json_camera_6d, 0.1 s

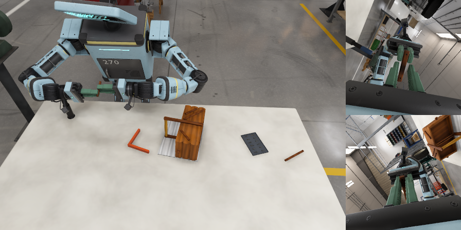R -351 -99 1042, 100 4 -4, 2 41 91, 11. L -331 -121 1050, -100 -3 5, -3 -41 -91, 22. Base. Camera 1823, 0 -70 -71
{"right": {"position": [-0.351, -0.099, 1.042], "rotation": [-0.049, 0.912, -0.408, 0.023, 0.409, 0.912], "gripper": 0.011}, "left": {"position": [-0.331, -0.121, 1.050], "rotation": [-0.047, 0.913, -0.406, -0.030, -0.407, -0.913], "gripper": 0.022}, "base": [0.000, 0.000, 0.000]}

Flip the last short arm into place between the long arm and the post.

{"right": {"position": [-0.351, -0.099, 1.042], "rotation": [-0.050, 0.912, -0.408, 0.023, 0.410, 0.912], "gripper": 0.009}, "left": {"position": [-0.331, -0.121, 1.050], "rotation": [-0.046, 0.913, -0.406, -0.030, -0.407, -0.913], "gripper": 0.018}, "base": [0.000, 0.000, 0.000]}
